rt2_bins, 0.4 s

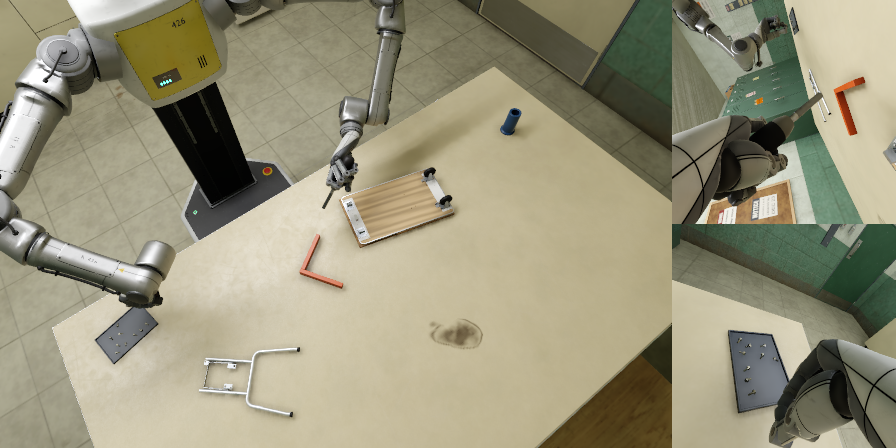R 522 -404 813, 8 -1 -100, -47 -88 -3, 0, tips 19 45 123, 19 57 123, 7 47 74, -11 45 66. L 611 239 936, 96 -5 -26, 0 99 -17, 0, tips 25 -81 121, 25 -84 101, 6 -55 88, -12 -42 79. Base. Camera 1122 -135 1894, -41 23 -88, 57 82 -5

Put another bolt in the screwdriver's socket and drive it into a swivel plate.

0 137 195 130 131 134 73 255 128 128 128 128 128 128 128 128 128 128 128 128 144 74 113 72 147 114 255 128 128 128 128 128 128 128 128 128 128 128 128 128 128 128
